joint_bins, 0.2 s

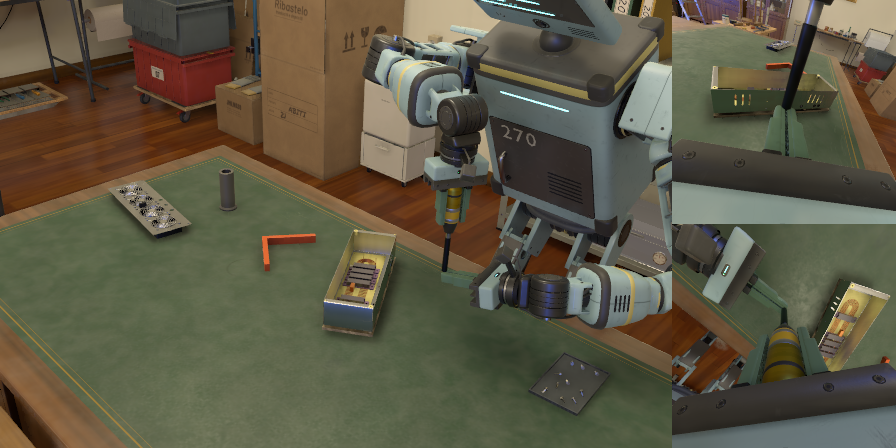R joints 129 1 -98 76 -74 87 10, 501 52 252, 0 -1 -100, 89 -46 0, 33. L joints 52 37 -43 97 116 -44 106, 499 61 117, 17 -97 -18, -98 -17 0, 1. Torso joints 422. Base. Camera 1550 775 918, -62 -62 -48, -71 70 2

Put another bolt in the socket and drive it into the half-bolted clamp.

128 128 128 128 128 128 128 1 128 128 128 128 128 128 127 0 128 128 128 128
